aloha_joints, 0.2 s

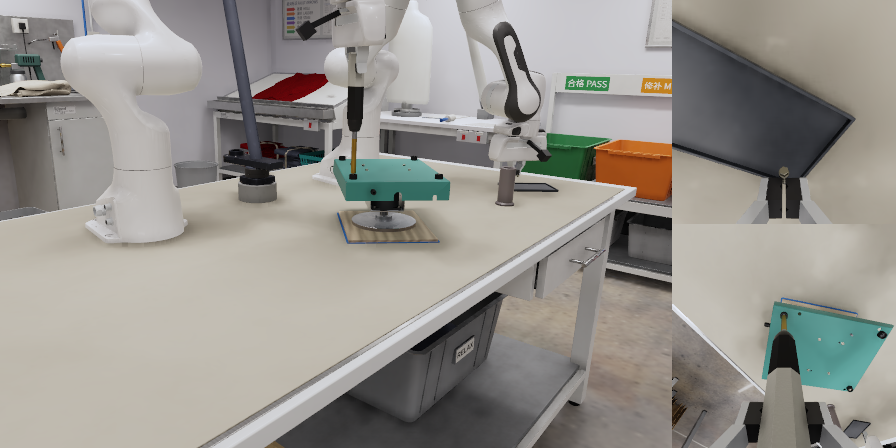R joints -17 -34 45 141 29 63 -45, 412 -120 341, 4 6 -100, -83 56 0, 28. L joints 6 26 -35 140 35 26 100, 435 621 47, -6 -2 -100, -35 -94 4, 2. Camera 1067 -962 345, -61 74 -28, 77 64 2
[0.108, 0.461, -0.614, 2.443, 0.604, 0.454, 1.754, 0.03, -0.289, -0.600, 0.791, 2.467, 0.510, 1.108, -0.790, 0.35]

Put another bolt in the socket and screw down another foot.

[0.131, 0.410, -0.625, 2.443, 0.521, 0.544, 1.695, 0.06, -0.289, -0.602, 0.790, 2.466, 0.509, 1.109, -0.791, 0.00]
